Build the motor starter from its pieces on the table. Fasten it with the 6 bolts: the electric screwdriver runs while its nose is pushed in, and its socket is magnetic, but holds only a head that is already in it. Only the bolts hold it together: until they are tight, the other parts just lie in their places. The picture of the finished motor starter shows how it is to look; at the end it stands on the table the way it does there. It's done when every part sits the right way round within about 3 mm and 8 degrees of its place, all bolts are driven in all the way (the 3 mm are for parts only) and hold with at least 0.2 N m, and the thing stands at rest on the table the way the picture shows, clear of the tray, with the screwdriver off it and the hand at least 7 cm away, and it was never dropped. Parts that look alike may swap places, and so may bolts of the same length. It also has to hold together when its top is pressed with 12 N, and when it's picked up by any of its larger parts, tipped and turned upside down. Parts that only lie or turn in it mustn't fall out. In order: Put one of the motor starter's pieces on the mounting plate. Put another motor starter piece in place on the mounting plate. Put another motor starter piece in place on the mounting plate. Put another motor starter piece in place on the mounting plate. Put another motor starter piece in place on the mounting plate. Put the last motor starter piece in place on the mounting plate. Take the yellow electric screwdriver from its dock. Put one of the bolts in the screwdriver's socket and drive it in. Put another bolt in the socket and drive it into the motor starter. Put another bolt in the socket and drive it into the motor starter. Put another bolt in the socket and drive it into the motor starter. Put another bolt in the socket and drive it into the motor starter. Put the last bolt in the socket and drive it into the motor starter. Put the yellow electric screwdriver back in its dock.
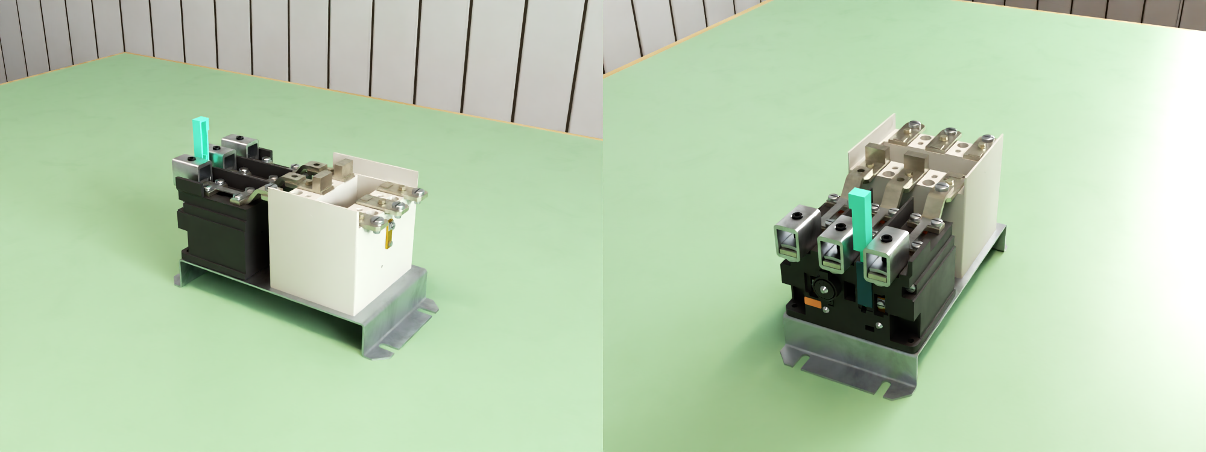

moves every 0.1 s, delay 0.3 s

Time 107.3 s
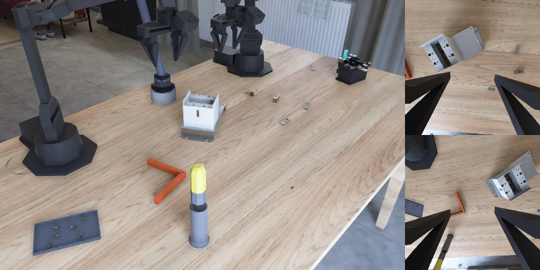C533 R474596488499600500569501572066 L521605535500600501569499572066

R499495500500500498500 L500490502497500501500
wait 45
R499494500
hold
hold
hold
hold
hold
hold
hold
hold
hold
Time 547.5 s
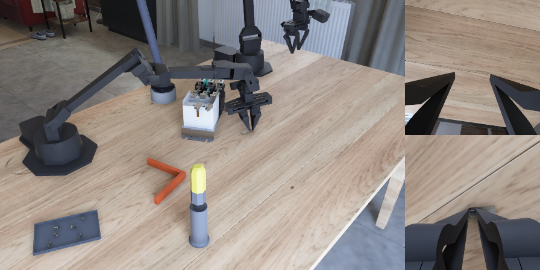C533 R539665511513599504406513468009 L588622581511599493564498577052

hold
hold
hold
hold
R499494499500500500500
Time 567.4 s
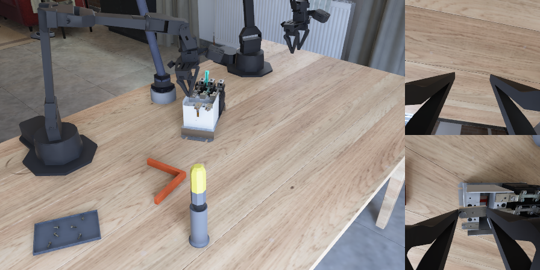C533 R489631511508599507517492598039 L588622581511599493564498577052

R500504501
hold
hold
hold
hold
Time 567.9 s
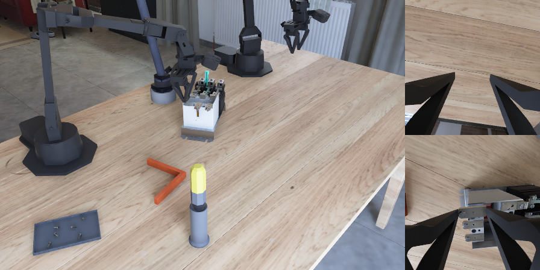C533 R486636511507600506522493597039 L588622581511599493564498577052

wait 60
R501500501
R501502500
R501504500
R502506499501500499500
R503506499
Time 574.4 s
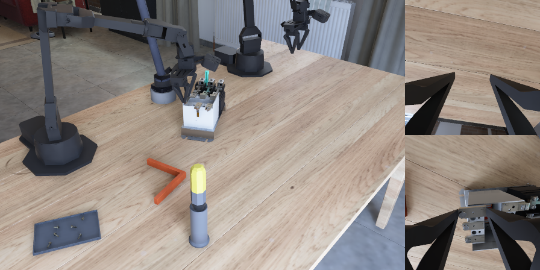C533 R486636511506600506522493597039 L588622581511599493564498577052

R502505498501500499500
hold
R501501499
hold
hold
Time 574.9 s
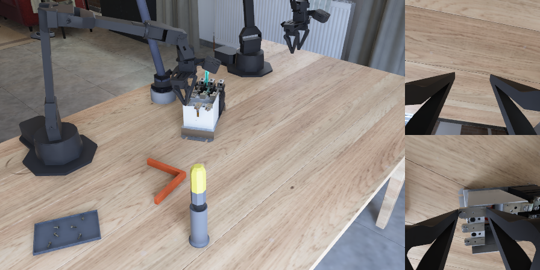C533 R487638511507600506522492597039 L588622581511599493564498577052

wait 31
R502498500
R504497500
hold
R503499500
R502500501
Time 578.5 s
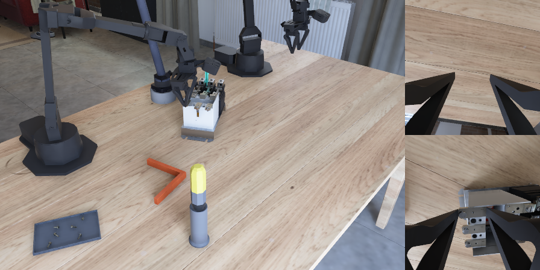C533 R487639511507600506522492597039 L588622581511599493564498577052

R502501501
R502501500
R504500499
R505498499
R506497498
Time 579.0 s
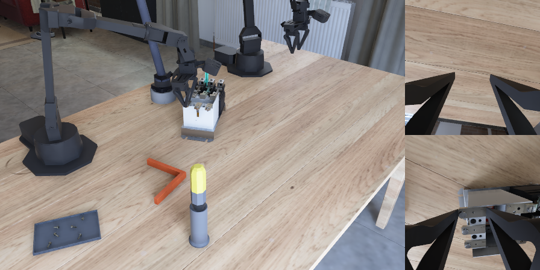C533 R487640511507600506522492597039 L588622581511599493564498577052

hold
R506496499
R505496499
hold
hold
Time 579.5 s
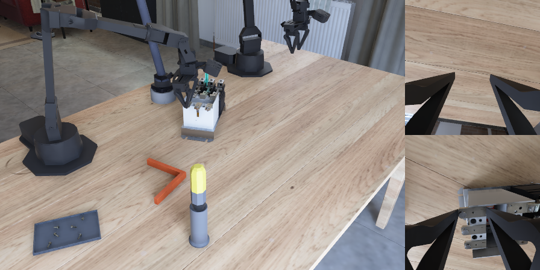C533 R488640511507600507522492597039 L588622581511599493564498577052

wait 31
R504496499500501498514
R504496499500501498511
hold
hold
hold
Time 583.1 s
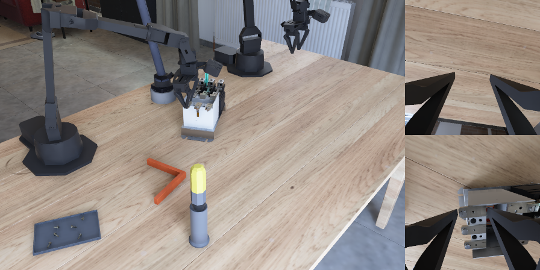C533 R488640511506600506522492597049 L588622581511599493564498577052

hold
hold
hold
hold
hold
hold
hold
hold
hold
hold
hold
hold
hold
hold
hold
hold
hold
hold
hold
hold
hold
hold
hold
hold
hold
hold
hold
hold
hold
hold
hold
hold
hold
hold
hold
hold
hold
hold
hold
hold
hold
hold
hold
hold
hold
hold
hold
hold
hold
hold
hold
hold
hold
hold
hold
hold
hold
hold
hold
hold
R503496500
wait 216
